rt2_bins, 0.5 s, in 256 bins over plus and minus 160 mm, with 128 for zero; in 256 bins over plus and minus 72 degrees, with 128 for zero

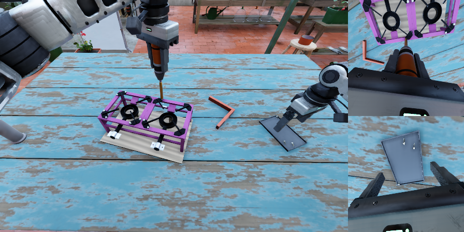R 432 -433 60, 0 -1 -100, -35 94 -1, 110. L 516 45 245, 1 0 -100, 62 78 0, 34. Base. Head 0 50. Camera 117 0 478, 64 0 -76, 0 -100 0

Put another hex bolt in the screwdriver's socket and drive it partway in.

0 128 128 128 128 128 128 0 128 128 126 128 128 128 199 128 128 128 128 128
